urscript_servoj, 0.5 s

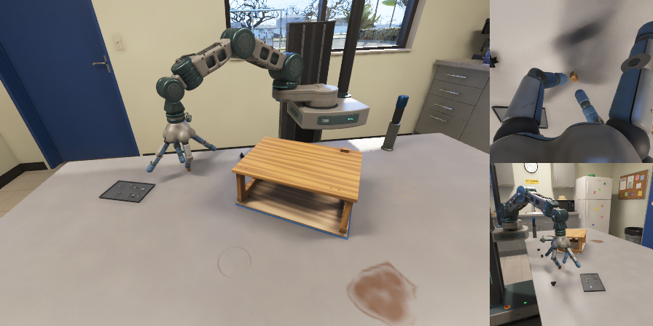R joints 97 -39 60 60 0 60 -88, 305 -600 46, 0 0 -100, 87 50 0, 28, tips 0 -23 157, 124 0 138, 0 23 157, -124 0 138. Torso joints 568. Base. Camera 1037 -433 448, -86 7 -51, 10 99 -4
servoj([1.6995, -0.6788, 1.0437, 1.0528, 0.0004, 1.0450, -1.5444])
rq_move(211)
set_thumb([0.000, -0.023, 0.157])
set_index([0.124, 0.000, 0.138])
set_middle([0.000, 0.023, 0.157])
set_ring([-0.124, 0.000, 0.138])
set_torso([0.568])
set_base([0.000, 0.000, 0.0000])

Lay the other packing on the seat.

servoj([1.7118, -0.6927, 1.0419, 1.0863, -0.0004, 1.0140, -1.5013])
set_middle([0.000, 0.023, 0.158])
set_ring([-0.124, 0.000, 0.139])
